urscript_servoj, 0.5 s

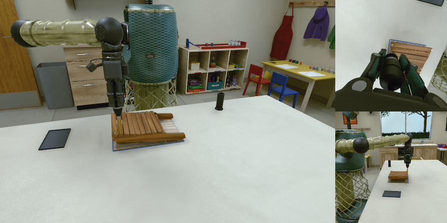R joints 95 39 91 99 95 94 -33, 766 -124 222, 0 0 -100, -100 -5 0, 35. Torso joints 592. Base. Camera 1463 4 517, -89 8 -45, 8 100 2
servoj([1.6573, 0.6808, 1.5967, 1.7240, 1.6549, 1.6415, -0.5738])
rq_move(175)
set_torso([0.592])
set_base([0.000, 0.000, 0.0000])

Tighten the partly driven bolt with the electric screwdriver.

servoj([1.6701, 0.6815, 1.5733, 1.7300, 1.6588, 1.6316, 0.4479])
rq_move(197)
set_torso([0.595])
set_base([0.000, 0.000, 0.0001])
